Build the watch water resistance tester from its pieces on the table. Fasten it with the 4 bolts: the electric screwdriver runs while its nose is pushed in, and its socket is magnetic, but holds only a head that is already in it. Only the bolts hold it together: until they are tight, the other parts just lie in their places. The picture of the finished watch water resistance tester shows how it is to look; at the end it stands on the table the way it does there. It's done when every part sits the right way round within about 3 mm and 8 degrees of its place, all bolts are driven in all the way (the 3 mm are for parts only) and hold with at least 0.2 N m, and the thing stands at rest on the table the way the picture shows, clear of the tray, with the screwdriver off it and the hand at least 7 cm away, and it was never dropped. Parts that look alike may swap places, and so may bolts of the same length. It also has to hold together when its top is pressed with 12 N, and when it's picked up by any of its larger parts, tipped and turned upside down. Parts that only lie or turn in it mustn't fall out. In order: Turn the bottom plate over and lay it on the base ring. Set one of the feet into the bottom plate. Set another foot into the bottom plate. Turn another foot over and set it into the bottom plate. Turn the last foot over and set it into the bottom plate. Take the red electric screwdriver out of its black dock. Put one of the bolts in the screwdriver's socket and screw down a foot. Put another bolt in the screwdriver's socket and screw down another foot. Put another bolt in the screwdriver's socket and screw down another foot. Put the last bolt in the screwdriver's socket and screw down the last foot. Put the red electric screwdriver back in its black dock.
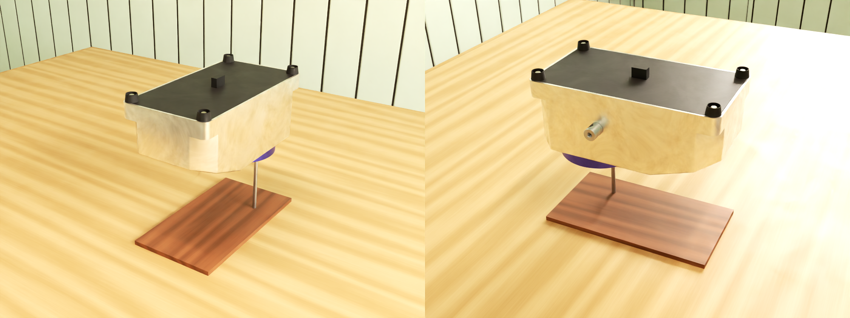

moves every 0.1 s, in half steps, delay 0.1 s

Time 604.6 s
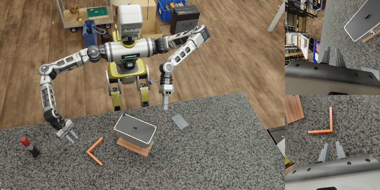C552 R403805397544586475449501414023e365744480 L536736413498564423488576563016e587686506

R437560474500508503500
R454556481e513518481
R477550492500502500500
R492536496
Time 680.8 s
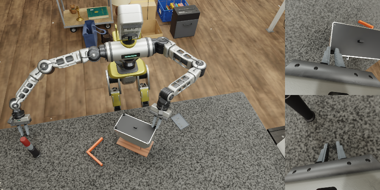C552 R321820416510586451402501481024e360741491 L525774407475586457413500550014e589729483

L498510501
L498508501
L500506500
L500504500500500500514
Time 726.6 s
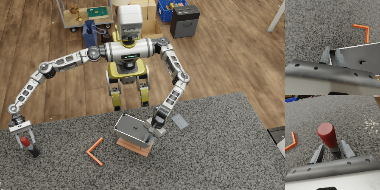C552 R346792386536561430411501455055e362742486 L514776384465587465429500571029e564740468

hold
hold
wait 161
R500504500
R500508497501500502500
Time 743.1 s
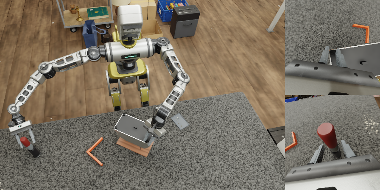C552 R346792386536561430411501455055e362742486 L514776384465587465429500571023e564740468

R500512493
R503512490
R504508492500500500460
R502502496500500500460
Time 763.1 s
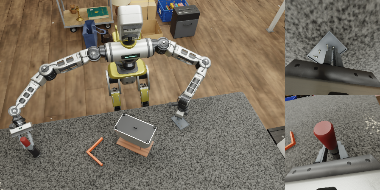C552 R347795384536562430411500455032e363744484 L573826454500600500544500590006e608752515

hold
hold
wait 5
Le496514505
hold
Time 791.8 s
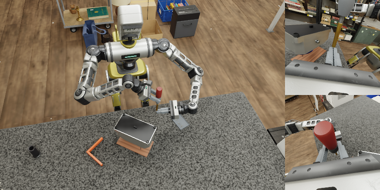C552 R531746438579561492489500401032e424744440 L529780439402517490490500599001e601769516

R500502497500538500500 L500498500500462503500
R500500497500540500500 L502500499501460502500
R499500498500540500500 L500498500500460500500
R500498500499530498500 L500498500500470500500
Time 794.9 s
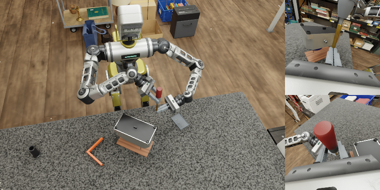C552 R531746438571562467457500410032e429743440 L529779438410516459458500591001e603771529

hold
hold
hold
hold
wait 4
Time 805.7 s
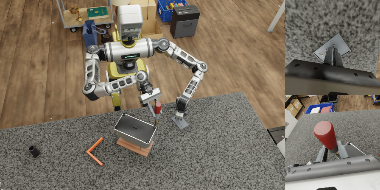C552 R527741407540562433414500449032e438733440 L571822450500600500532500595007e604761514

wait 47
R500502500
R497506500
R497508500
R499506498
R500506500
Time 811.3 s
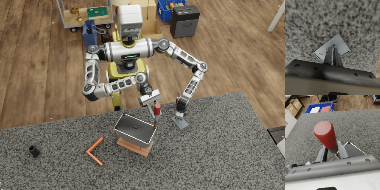C552 R527743407540562433414500449032e437735440 L571822450500600500532500595007e604761514

R501502502
R500504500
hold
R498502501
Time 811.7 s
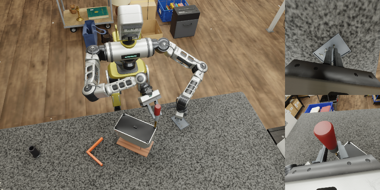C552 R527744407540562433414500449032e438735440 L571822450500600500532500595007e604761514

R498500501
hold
hold
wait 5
R500504500
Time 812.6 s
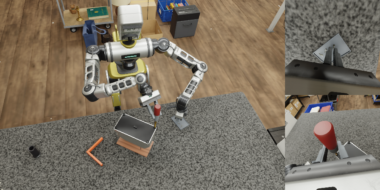C552 R527745407540562433414500449032e437736440 L571822450500600500532500595007e604761514

R500510500
R500516500
R500520500
hold
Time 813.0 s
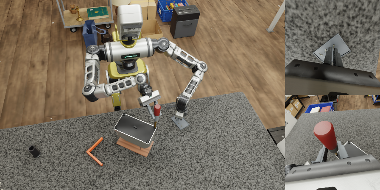C552 R527746407541561432414500449032e437736440 L571822450500600499532500595007e604761514

R500512497
hold
hold
R502512499
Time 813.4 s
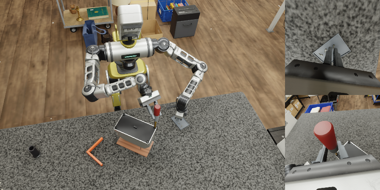C552 R527746407541561432414500449032e437736440 L571822450500600499532500595007e604761514

hold
hold
R500514497
hold
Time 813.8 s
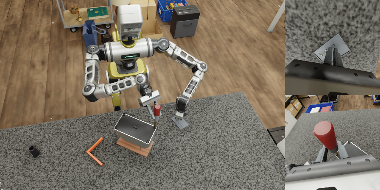C552 R527746407541561432414500449032e437737440 L571822450500600499532500595007e604761514

hold
hold
hold
hold
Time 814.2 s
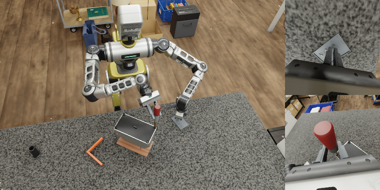C552 R527746407541561432414500449032e437737440 L571822450500600499532500595007e604761514

hold
hold
hold
R500514497
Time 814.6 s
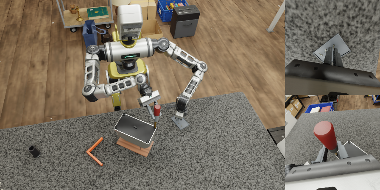C552 R527746407541561432414500449032e437737440 L571822450500600499532500595007e604761514

hold
hold
hold
hold
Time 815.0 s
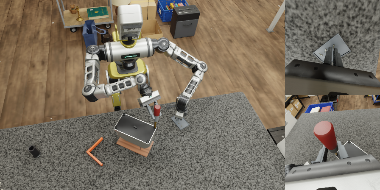C552 R527746407541561432414500449032e437737440 L571822450500600499532500595007e604761514

hold
hold
hold
R502514499
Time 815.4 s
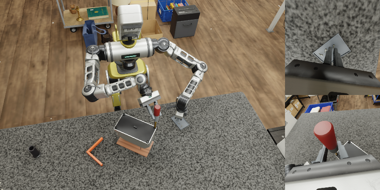C552 R527746407541561432414500449032e437737440 L571822450500600499532500595007e604761514

hold
hold
hold
hold
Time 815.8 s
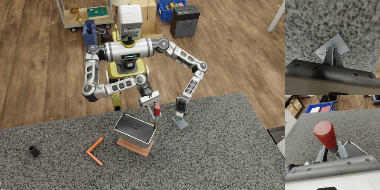C552 R527746407541561432414500449032e437737440 L571822450500600499532500595007e604761514

hold
hold
R500514497
hold
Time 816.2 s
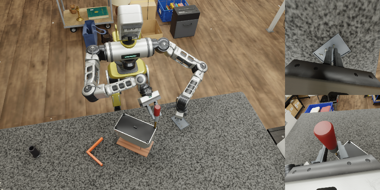C552 R527747407541561432414500449032e437737440 L571822450500600499532500595007e604761514

hold
hold
hold
hold
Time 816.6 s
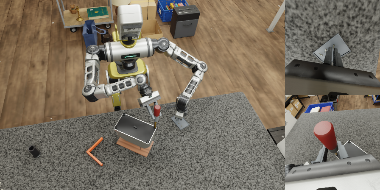C552 R527747407541561432414500449032e437737440 L571822450500600499532500595007e604761514

hold
hold
R500514497
hold
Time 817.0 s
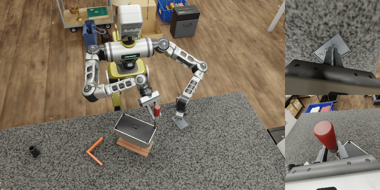C552 R527747407541561432414500449032e437737440 L571822450500600499532500595007e604761514

hold
hold
hold
hold
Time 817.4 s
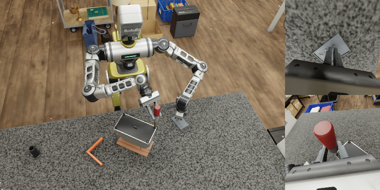C552 R527747407541561432414500449032e437737440 L571822450500600499532500595007e604761514

hold
hold
R502514499
hold
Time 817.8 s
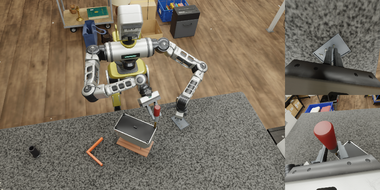C552 R527747407541561432414500449032e437737440 L571822450500600499532500595007e604761514

hold
Re510530503
hold
hold
hold
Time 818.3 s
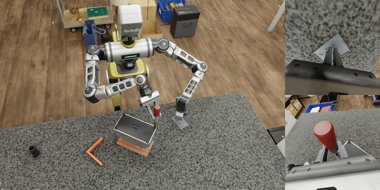C552 R527747407541561432414500449032e438740440 L571822450500600499532500595007e604761514

hold
hold
hold
hold
hold
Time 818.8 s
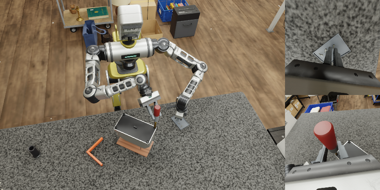C552 R527747407541561432414500449032e438740440 L571822450500600499532500595007e604761514

hold
hold
hold
hold
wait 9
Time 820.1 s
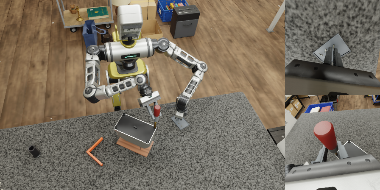C552 R527747407541561432414500449032e438740440 L571822450500600499532500595007e604761514

hold
hold
hold
hold
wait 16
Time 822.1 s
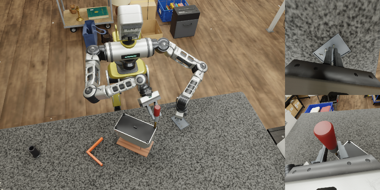C552 R527747407541561432414500449032e438740440 L571822450500600499532500595007e604761514

hold
hold
hold
hold
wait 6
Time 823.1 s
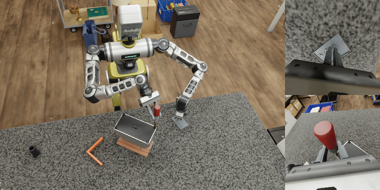C552 R527747407541561432414500449032e438740440 L571822450500600499532500595007e604761514

hold
hold
hold
hold
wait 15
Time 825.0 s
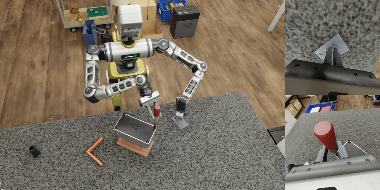C552 R527747407541561432414500449032e438740440 L571822450500600499532500595007e604761514

hold
hold
hold
hold
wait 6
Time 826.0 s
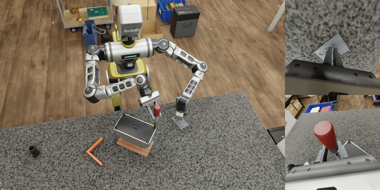C552 R527747407541561432414500449032e438740440 L571822450500600499532500595007e604761514

hold
hold
hold
hold
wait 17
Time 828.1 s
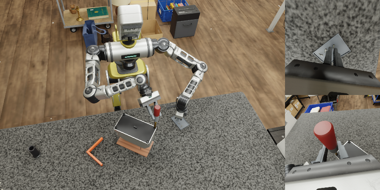C552 R527747407541561432414500449032e438740440 L571822450500600499532500595007e604761514

hold
hold
hold
hold
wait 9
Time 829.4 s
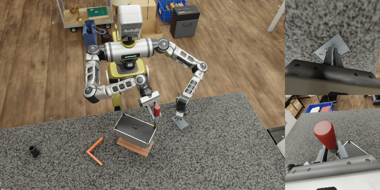C552 R527747407541561432414500449032e438740440 L571822450500600499532500595007e604761514

hold
hold
hold
hold
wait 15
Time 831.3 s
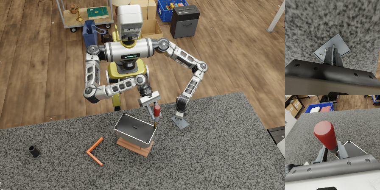C552 R527747407541561432414500449032e438740440 L571822450500600499532500595007e604761514

hold
hold
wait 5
R500506497 L502506499501494502500
R500494497 L504516502501484502500
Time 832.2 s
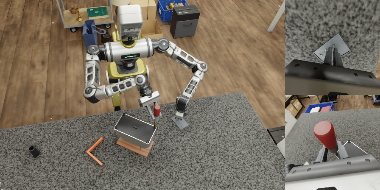C552 R527747407541561432414500449032e438740440 L571822450500600499532500595007e604761514

R502482499 L504520502501482502500
R502476499 L504516502500490500500
R498470501 L500508500
hold
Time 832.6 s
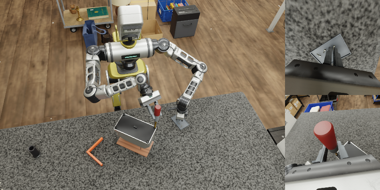C552 R527743407540562433414500449032e439737440 L571825450500600500523500597007e604763515

R500498500 L500502500500500500493
hold
hold
hold
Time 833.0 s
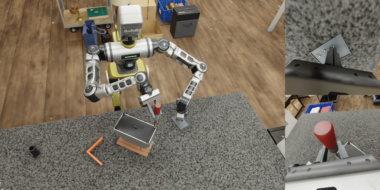C552 R527742407540562433414500449032e439737440 L571826450500600500523500597002e604763515

hold
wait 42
R500488500 L498492501
R501468502 L498472501500500503500
R502454513500494500500 L494456499499496508500
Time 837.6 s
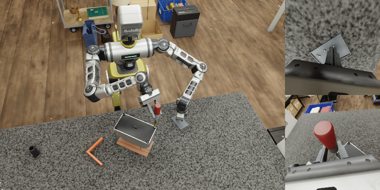C552 R527741407540562433414500449032e440736440 L571824451499600500523500597002e604762515

R504452536500486500500 L488454497498492518500
R508460559499478498500 L478460494497490527500
R512474578499472498500 L475464493498488531500
R514490588498470501500 L471466494497488534500
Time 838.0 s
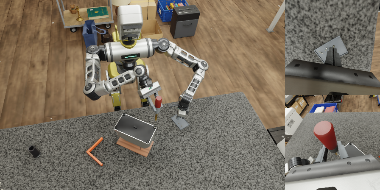C552 R528732416549562438421501439032e439733440 L568815450485599498517505598002e606759517

R515504590500472500500 L467466492496488535500
R514518581500474500500 L466468490496486535500
R510534562500476500500 L464470491497486534500
R505542538500482500500 L463472490497488534500
